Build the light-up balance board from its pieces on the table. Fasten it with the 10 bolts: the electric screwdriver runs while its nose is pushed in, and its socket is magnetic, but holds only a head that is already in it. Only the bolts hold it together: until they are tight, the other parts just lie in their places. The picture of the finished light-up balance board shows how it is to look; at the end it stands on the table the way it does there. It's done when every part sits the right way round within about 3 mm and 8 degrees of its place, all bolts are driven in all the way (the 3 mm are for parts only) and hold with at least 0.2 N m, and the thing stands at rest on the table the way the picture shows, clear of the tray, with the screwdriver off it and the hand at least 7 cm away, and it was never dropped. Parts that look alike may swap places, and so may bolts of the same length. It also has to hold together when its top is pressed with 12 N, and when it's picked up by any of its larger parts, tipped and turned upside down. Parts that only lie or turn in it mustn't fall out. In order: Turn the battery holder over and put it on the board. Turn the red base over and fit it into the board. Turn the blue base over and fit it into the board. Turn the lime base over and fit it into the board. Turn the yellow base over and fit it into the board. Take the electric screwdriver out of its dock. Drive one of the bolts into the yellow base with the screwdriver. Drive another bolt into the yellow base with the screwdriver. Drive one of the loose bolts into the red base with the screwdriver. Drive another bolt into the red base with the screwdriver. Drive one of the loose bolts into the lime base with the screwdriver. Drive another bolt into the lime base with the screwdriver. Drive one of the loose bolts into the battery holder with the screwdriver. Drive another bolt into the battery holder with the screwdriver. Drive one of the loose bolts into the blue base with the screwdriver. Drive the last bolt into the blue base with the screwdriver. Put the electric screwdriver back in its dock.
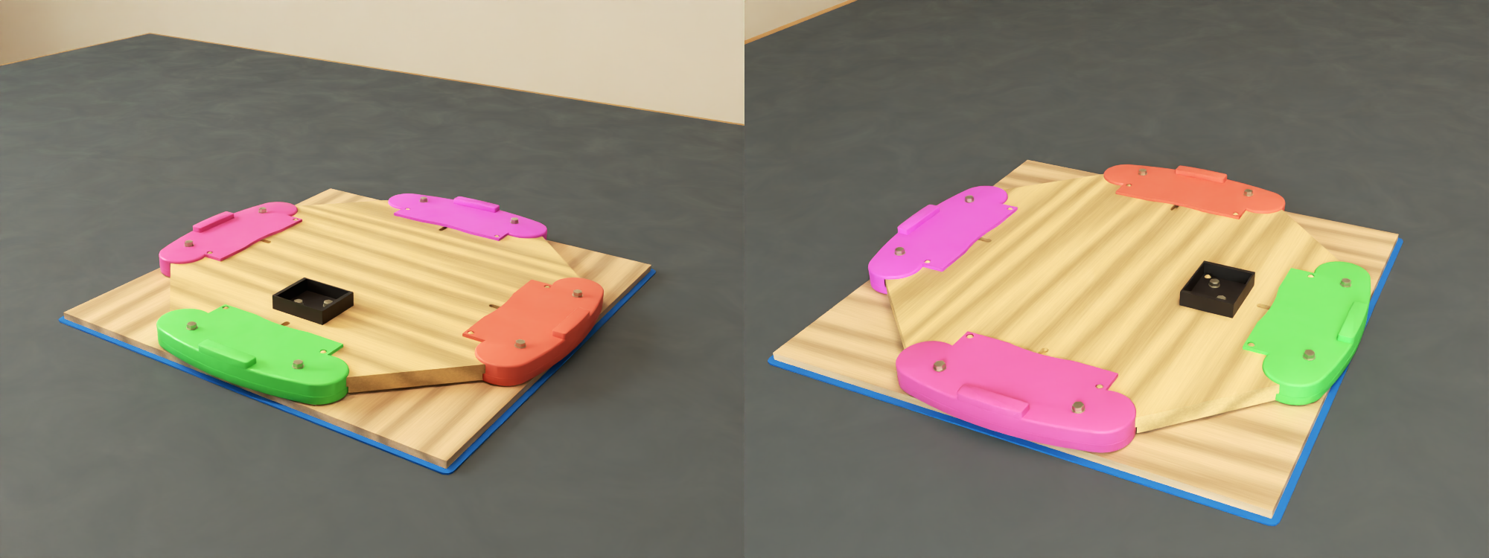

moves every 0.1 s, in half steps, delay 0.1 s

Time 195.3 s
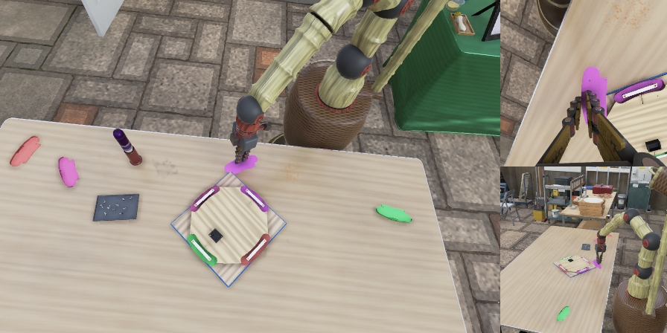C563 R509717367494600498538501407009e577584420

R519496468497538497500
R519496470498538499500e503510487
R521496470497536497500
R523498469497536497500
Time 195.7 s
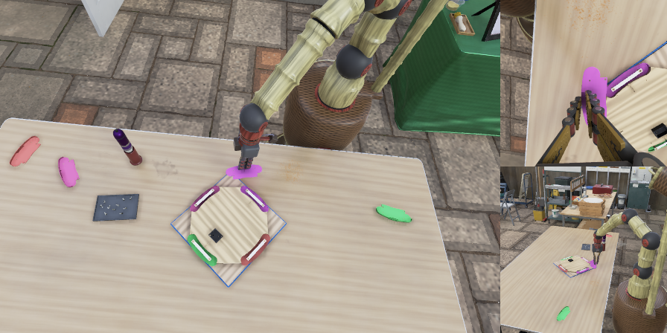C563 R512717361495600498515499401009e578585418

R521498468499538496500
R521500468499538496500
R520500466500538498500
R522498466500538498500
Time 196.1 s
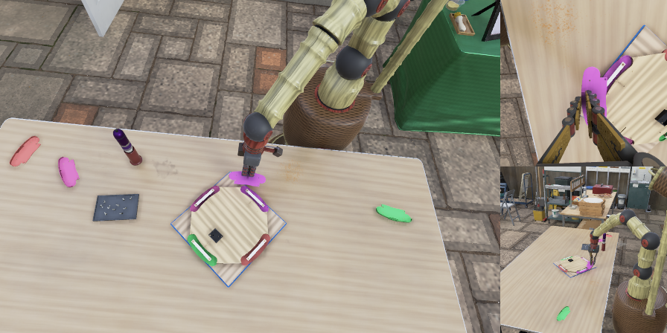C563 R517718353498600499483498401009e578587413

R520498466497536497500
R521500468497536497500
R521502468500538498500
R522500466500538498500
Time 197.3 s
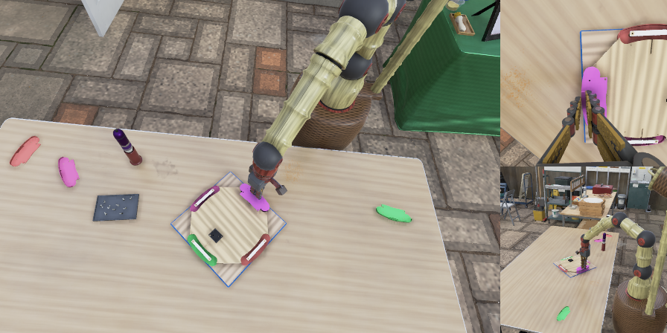C563 R525725336502600500430501428009e576592402

R503502503
hold
hold
hold
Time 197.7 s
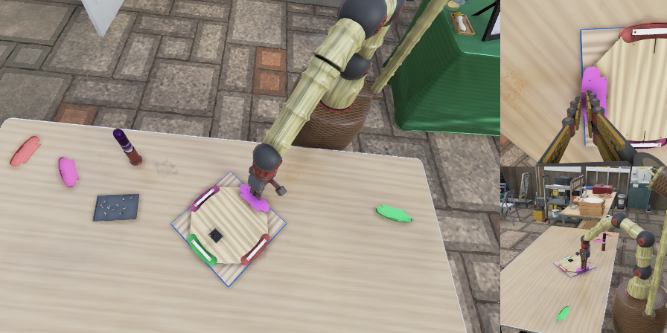C563 R525727337501600500430501428009e576593402

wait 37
R500496502500502500500
R502498501500502502500
R502500501
R502502501
R500502500
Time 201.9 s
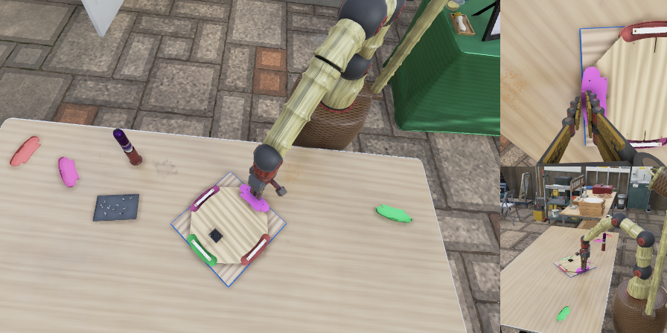C563 R526727337501600500430500429009e576593402

R500502500
R502502501
R502502501
hold
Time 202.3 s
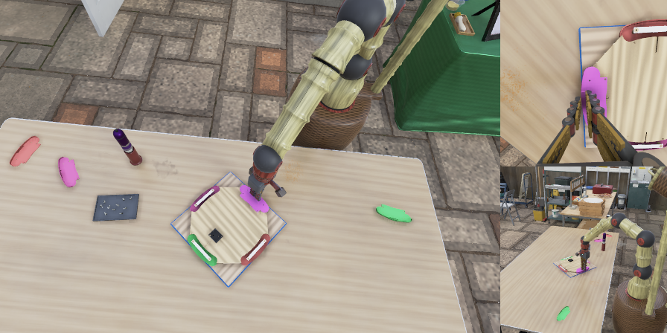C563 R525729336501600500430501429009e575594401

R500498502
R503498503
hold
R501498504
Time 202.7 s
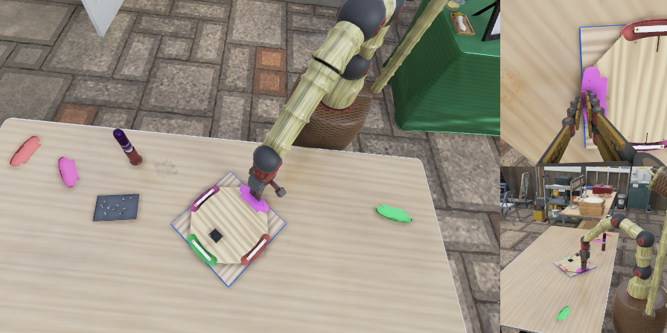C563 R526729337501600500430500429009e575594401

R500498502
hold
hold
R502498501
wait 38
R500498502500500500506
hold
hold
hold
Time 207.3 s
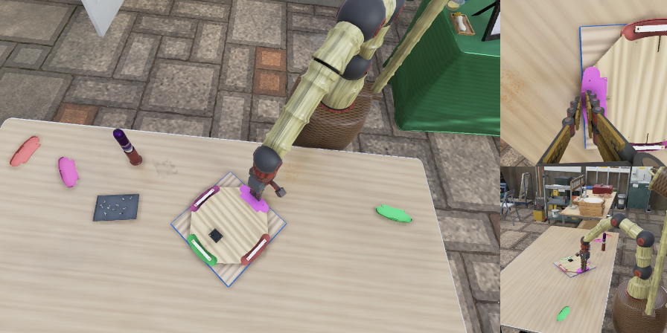C563 R525729337501600500430501429009e575594401

hold
hold
hold
hold
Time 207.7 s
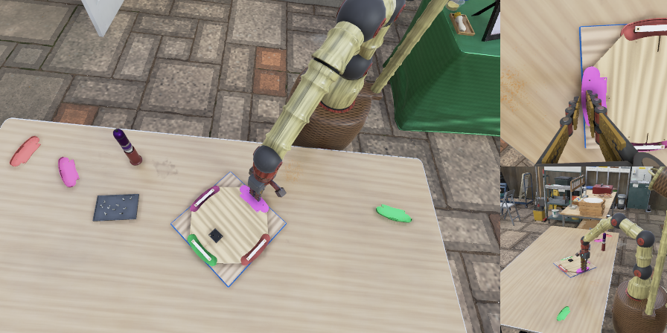C563 R525729337501600500430501429014e575594401

R502498501
hold
hold
hold
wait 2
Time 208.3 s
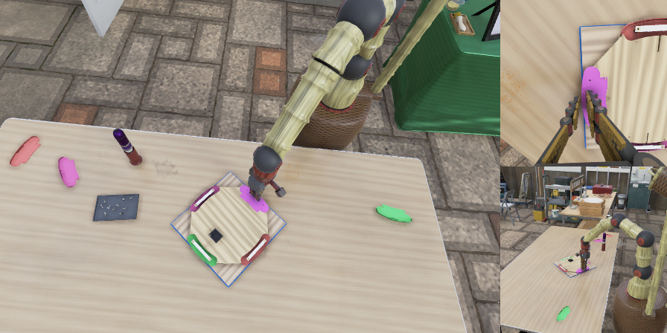C563 R525729337501600500430501429014e575594401

hold
hold
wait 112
R502492500
R502484501
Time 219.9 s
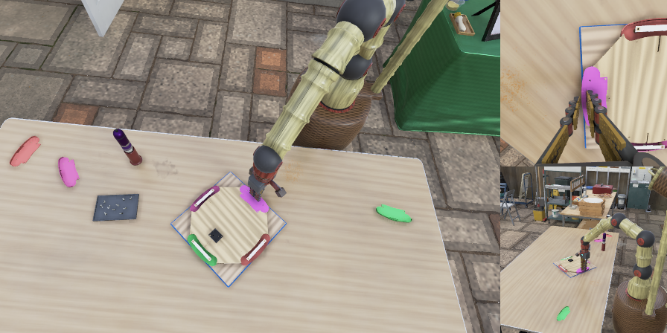C563 R526729337501600500430501429015e575594401

R502470501
R501458504
R503446503
R503444503
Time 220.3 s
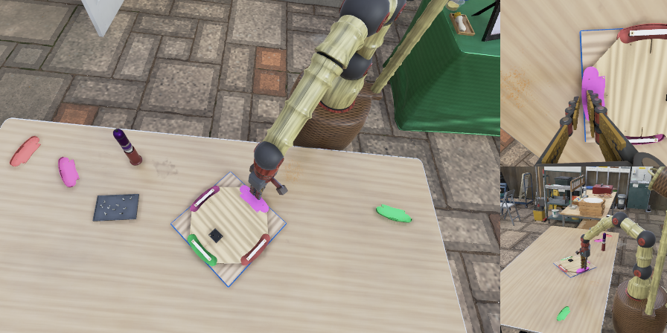C563 R526723337501600500430500429015e577591403

R502448501
R500458500
R500468498
R502480500
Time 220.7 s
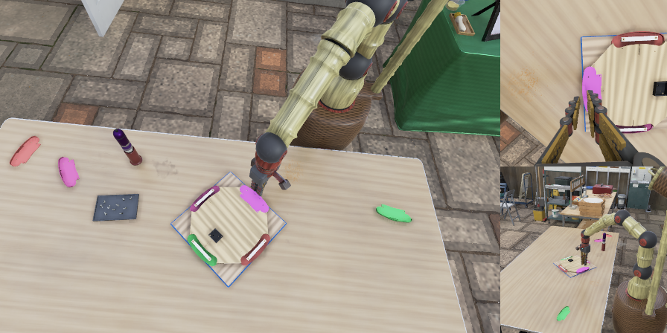C563 R526713337501600500430500429015e579587406

hold
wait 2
R500496502
hold
hold
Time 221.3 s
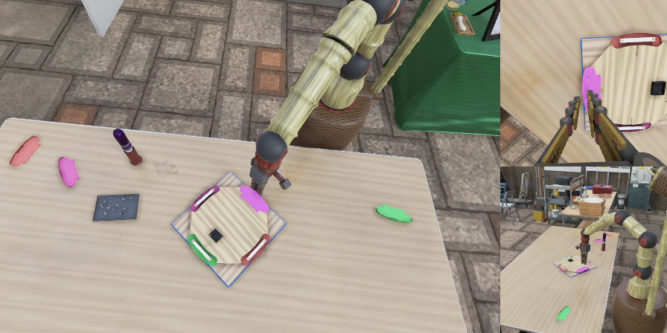C563 R525712336501600500430501429015e579586407

hold
B500497500
B500488500
B500476500
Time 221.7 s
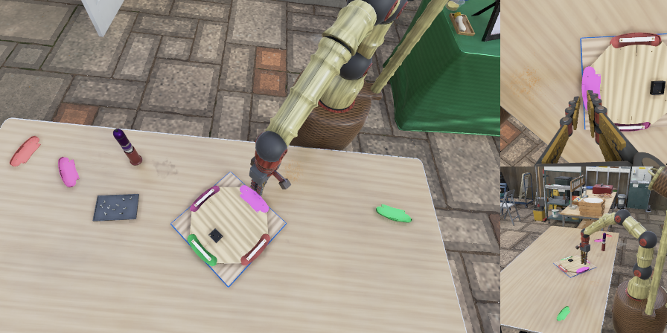C563 R525712337500600500430500429015e579586407

B499464500
B499455500
B500447500
B500441500
